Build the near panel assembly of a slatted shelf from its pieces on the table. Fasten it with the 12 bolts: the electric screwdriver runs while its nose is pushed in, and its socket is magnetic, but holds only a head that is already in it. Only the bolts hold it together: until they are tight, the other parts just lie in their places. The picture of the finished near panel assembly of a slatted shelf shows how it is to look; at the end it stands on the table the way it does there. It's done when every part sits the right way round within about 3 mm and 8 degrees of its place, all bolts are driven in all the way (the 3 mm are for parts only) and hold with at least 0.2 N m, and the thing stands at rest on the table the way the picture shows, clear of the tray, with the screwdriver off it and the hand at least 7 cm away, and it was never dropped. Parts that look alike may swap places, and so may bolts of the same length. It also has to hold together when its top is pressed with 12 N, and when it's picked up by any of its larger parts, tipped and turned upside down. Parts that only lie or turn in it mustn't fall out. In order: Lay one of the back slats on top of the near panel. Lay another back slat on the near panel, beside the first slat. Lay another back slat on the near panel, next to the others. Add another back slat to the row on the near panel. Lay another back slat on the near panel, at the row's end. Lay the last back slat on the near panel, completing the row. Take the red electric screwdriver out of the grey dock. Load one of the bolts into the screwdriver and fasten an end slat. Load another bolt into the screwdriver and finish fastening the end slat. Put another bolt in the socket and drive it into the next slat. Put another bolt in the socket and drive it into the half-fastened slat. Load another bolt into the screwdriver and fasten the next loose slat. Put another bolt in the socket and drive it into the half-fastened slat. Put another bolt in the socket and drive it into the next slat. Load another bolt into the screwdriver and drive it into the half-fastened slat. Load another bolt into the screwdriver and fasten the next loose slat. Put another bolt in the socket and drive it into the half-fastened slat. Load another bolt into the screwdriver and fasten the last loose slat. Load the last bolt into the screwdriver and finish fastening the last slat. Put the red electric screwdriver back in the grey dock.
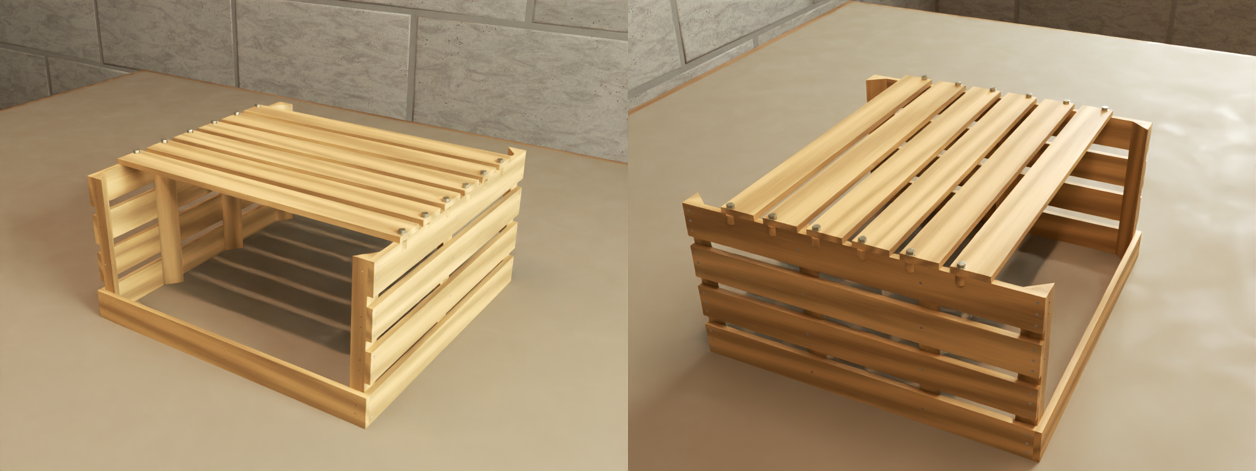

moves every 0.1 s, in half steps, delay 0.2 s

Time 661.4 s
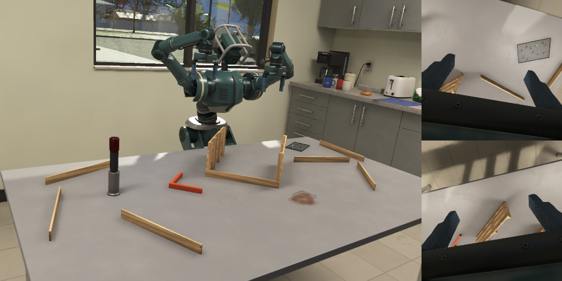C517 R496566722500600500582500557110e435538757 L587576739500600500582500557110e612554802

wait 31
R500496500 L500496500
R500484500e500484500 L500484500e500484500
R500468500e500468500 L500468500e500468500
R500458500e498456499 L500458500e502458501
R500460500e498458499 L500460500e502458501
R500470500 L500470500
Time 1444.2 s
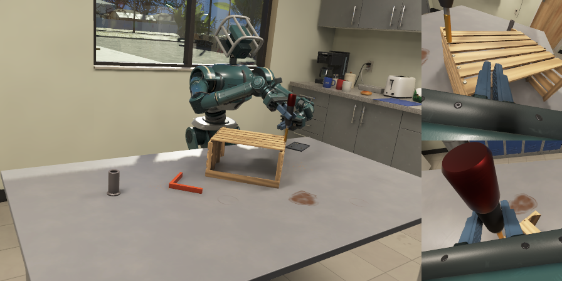C517 R593586630562550440432497427029e495590686 L589609665433521429427499569005e641600777

L501506498
L500504500
hold
hold
hold
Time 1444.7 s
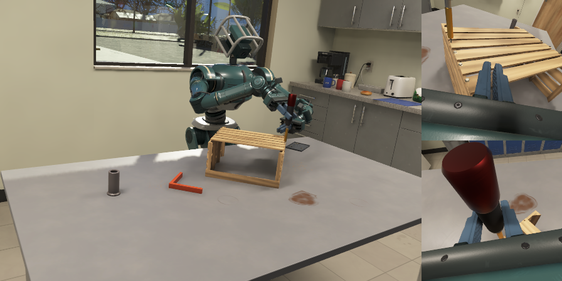C517 R593586630562550440432497427029e495590686 L589611665433521429427499568005e640601777

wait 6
R501502498
R499500497
hold
R499500497
R499500497
R499500497
R500498500
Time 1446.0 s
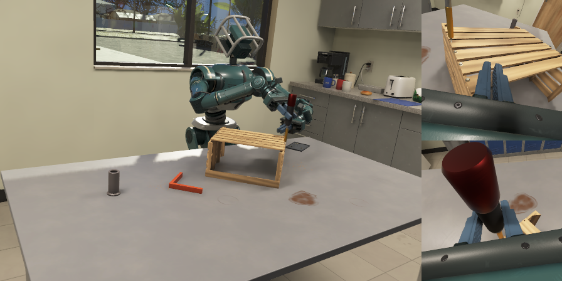C517 R593587629562550440432497427029e495590686 L589611665433521429427499568005e640601777

R501496503
hold
R501498503
hold
hold
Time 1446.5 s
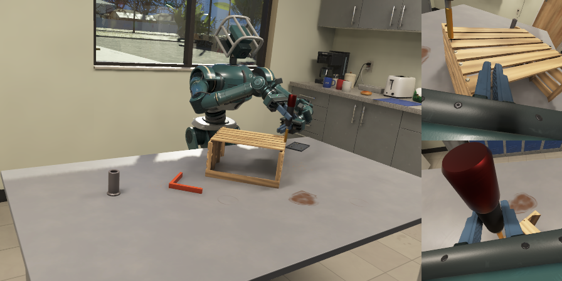C517 R593587629562550440432497427029e495590686 L589611665433521429427499568005e640601777

hold
hold
hold
hold
hold
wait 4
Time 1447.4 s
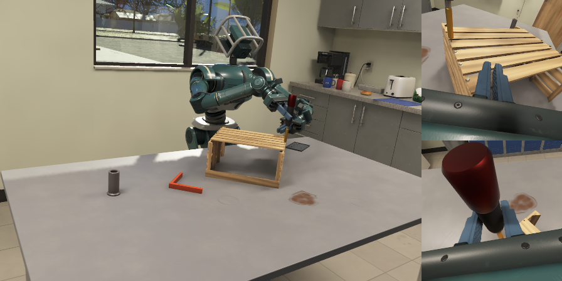C517 R593587630562550440432496427029e495590686 L589611665433521429427499568005e640601777

hold
L502502501
L502504501
L499508502
L499508502
L500510500
L502508501
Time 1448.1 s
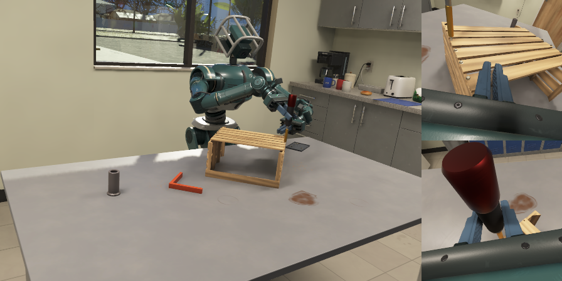C517 R593587630562550440432496427029e495590686 L589613665433521429427499568005e639602777

L502508501
L502506501
L499506502
L499504502
L500506500
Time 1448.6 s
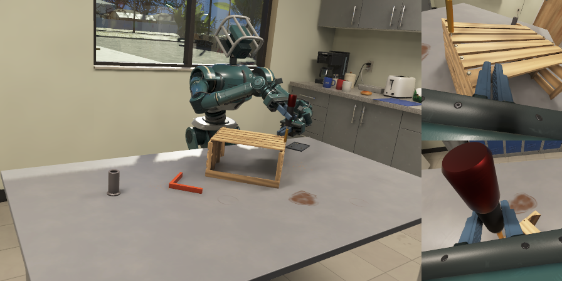C517 R593587630562550440432496427029e495590686 L589615665433521429427499568005e639604778

hold
R502500501 L500508500
R501502503 L500510500
R502502505
R500500504501500498500
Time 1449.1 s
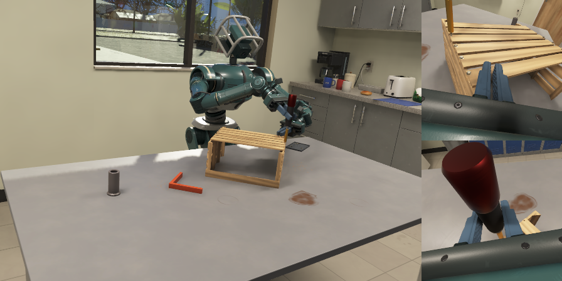C517 R594587630562550440432496427029e495590686 L589615665433520429427499568005e639604778

R502498505
R502498505
R502498505
hold
R501500503
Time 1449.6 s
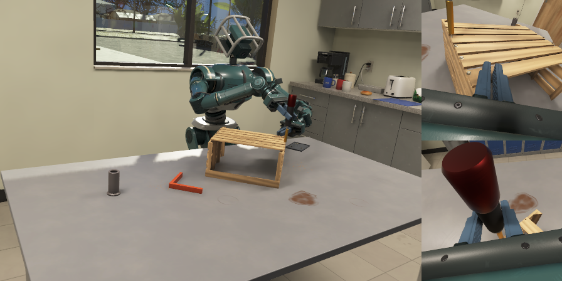C517 R594587631562550440432496427029e495591686 L589615665433520429427499568005e639604778

hold
hold
hold
hold
hold
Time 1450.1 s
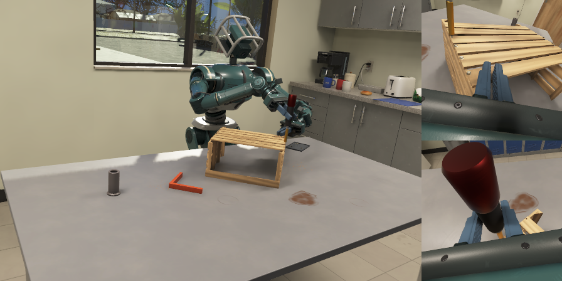C517 R594587631562550440432497427029e495591686 L589615665433520429427499568005e639604778

hold
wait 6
R499500497
hold
R499498497
R500498496
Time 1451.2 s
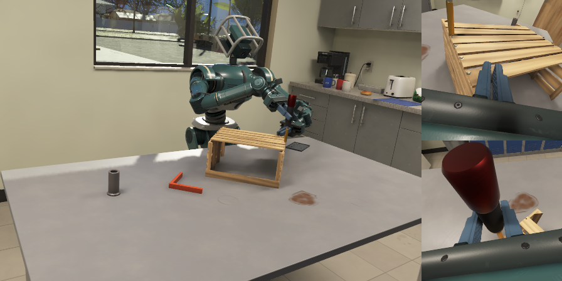C517 R594587631562550440432497427029e495591686 L589615665433520429427499568005e639604778

R498498495
R498498495
R498498495
hold
hold
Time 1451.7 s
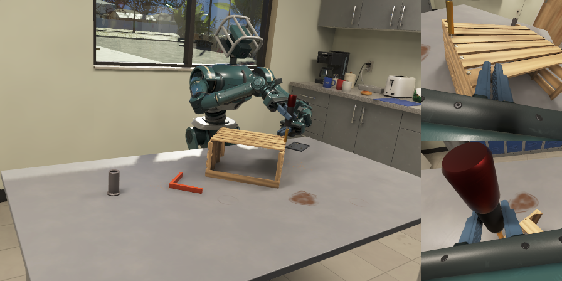C517 R593587630563550440432498427029e495591686 L589615665433520429427499568005e639604778

hold
R499500497
hold
hold
hold
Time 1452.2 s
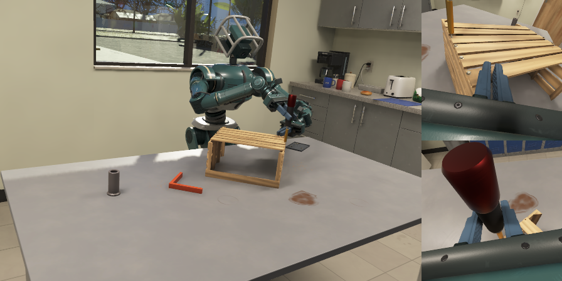C517 R593587630563550440432498427029e495591686 L589615665433520429427499568005e639604778

hold
hold
hold
hold
hold
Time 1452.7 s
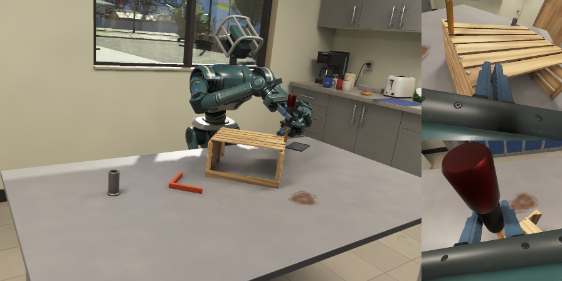C517 R593587630563550440432498427029e495591686 L589615665433520429427499568005e639604778

hold
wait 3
R500500496
hold
hold
hold
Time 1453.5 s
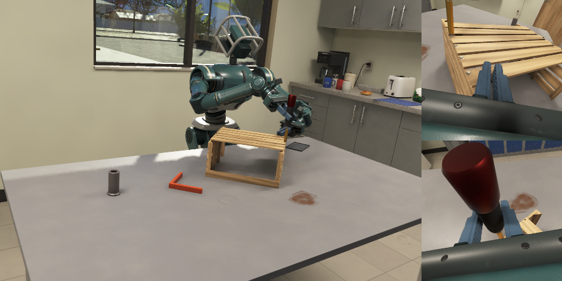C517 R593587629562550440432498427029e495591686 L589615665433520429427499568005e639604778

hold
hold
hold
hold
hold
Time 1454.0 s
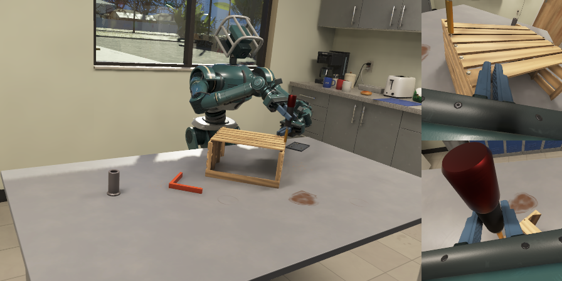C517 R593587629562550440432497427029e495591686 L589615665433520429427499568005e639604778

hold
R500498500
hold
R501500503
R501502503497500501500
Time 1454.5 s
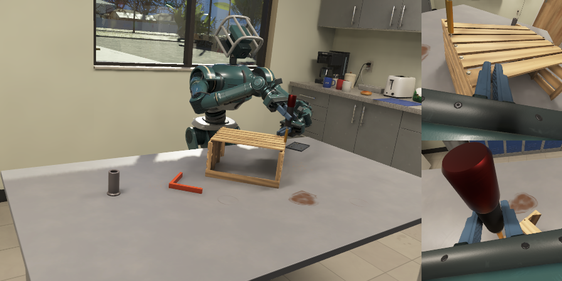C517 R593587630562550440432497427029e495591686 L589615665433520429427499568005e639604778

hold
R502502501
R501504503
hold
R498504499
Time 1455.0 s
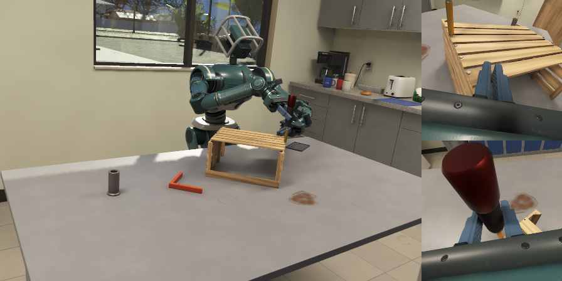C517 R594588630562550439432496427029e495591686 L589615665433520429427499568005e639604778

R499504497
R499506497
R498508499502500501500
R498510499
R498512499
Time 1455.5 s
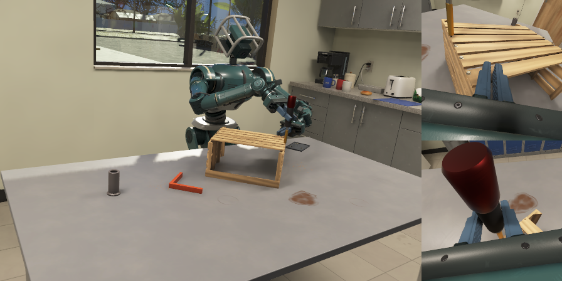C517 R593588630563549440432497427029e495591686 L589615665433520429427499568005e639604778

hold
hold
hold
R501510498
hold
R500512500
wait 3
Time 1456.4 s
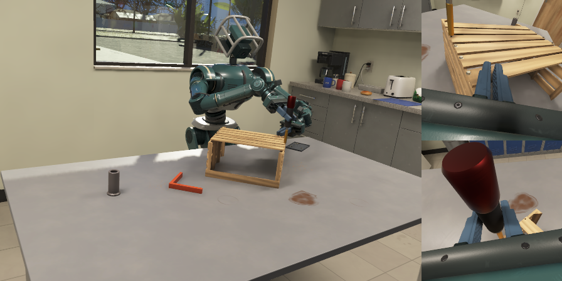C517 R593589630563549439432496427029e494592686 L589615665433520429427499568005e639604778

R500512500
hold
hold
hold
hold
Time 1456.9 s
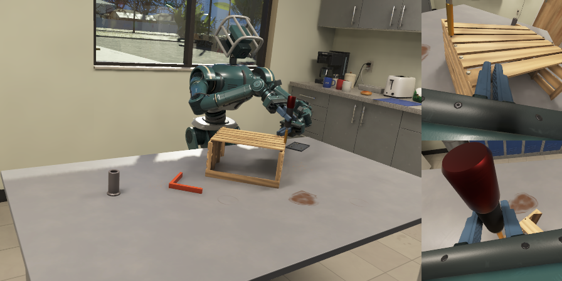C517 R593589631563549439432496427029e494592686 L589615665433520429427499568005e639604778

hold
hold
hold
hold
R500512500
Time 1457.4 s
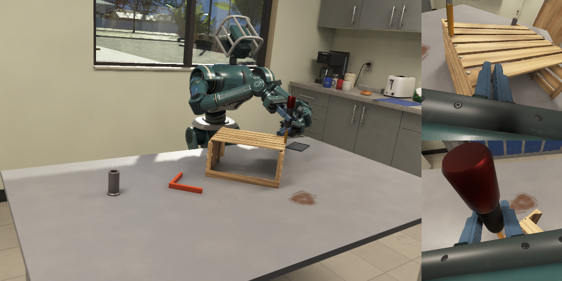C517 R593589631563549439432496427029e494592686 L589615665433520429427499568005e639604778

hold
hold
R500512500
hold
hold
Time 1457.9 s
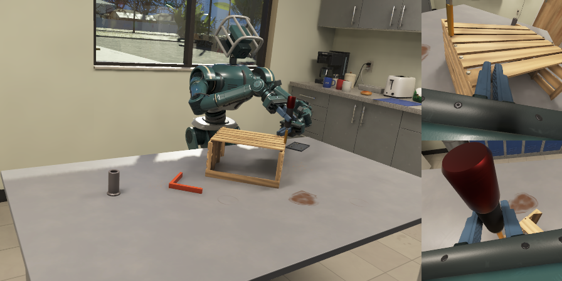C517 R593589631563549439432496427029e494592686 L589615665433520429427499568005e639604778

hold
R500512500
hold
R500512500
hold
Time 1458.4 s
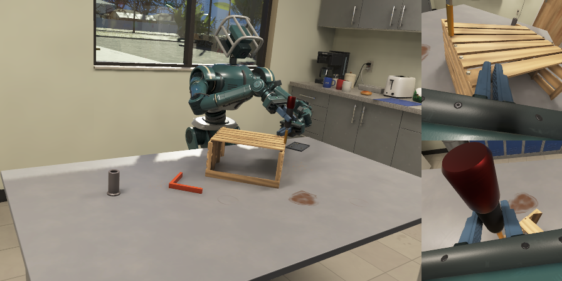C517 R593589631563549439432496427029e494592686 L589615665433520429427499568005e639604778

R500512500
hold
hold
R500512500
hold
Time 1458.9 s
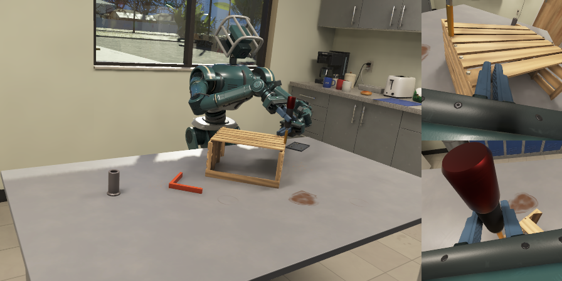C517 R593589631563549439432496427029e494592686 L589615665433520429427499568005e639604778

hold
R500512500
hold
hold
R500512500
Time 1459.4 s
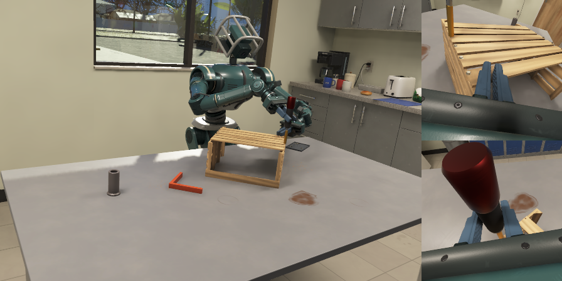C517 R593589631563549439432496427029e494592686 L589615665433520429427499568005e639604778

hold
hold
R500512500
hold
hold
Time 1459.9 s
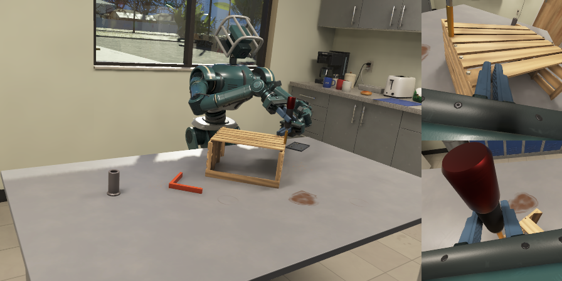C517 R593589631563549439432496427029e494592686 L589615665433520429427499568005e639604778

R500512500
hold
hold
R500512500
hold
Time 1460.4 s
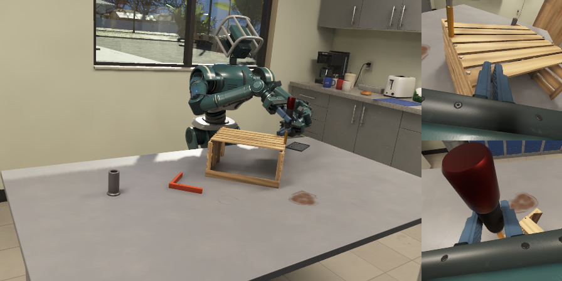C517 R593590631563549439432496427029e494593686 L589615665433520429427499568005e639604778

hold
R498512499
hold
hold
R500512500
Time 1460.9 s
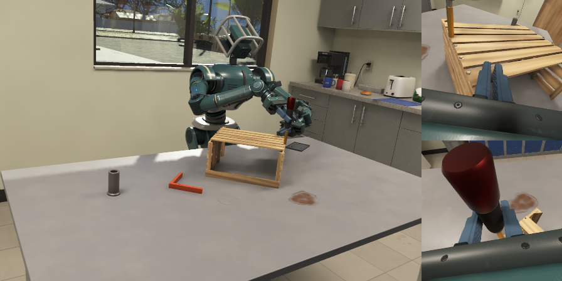C517 R593590631563548440433496426029e494593686 L589615665433520429427499568005e639604778

hold
hold
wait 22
R501510498
R501506498
R500502500504498502500
